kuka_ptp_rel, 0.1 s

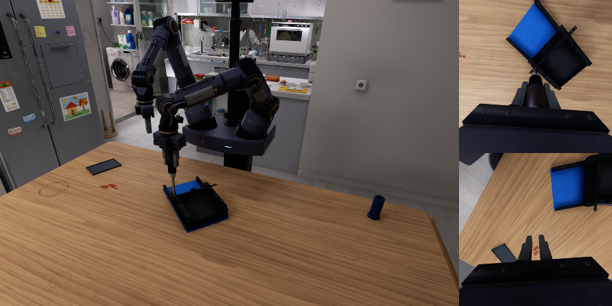R joints -26 16 -27 111 -15 55 54, 401 -234 260, 0 1 -100, 71 71 1, 13. L joints -15 59 23 66 -39 73 45, 553 -22 219, 0 0 -100, 1 100 0, 32. Torso joints 553. Base. Camera 1300 501 723, -83 -32 -46, -37 93 3

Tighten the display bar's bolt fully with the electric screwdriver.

L: PTP_REL {A1 0.08, A2 -0.02, A3 -0.04, A4 0.22, A5 -0.03, A6 -0.20, A7 0.04}
L: GRIP(21.8)
